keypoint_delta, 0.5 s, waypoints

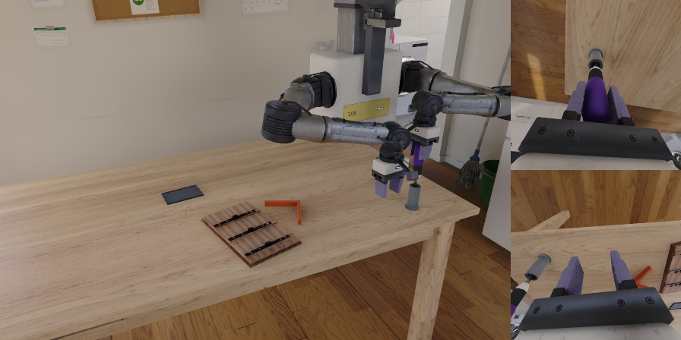R 376 591 1059, 0 100 0, -89 0 -46, 46. L 528 551 1231, -1 100 -1, -39 0 92, 34. Base. Camera 763, -2 43 90, 100 4 0

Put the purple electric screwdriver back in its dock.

R500500500 L503520502511500468486500528 B500500500
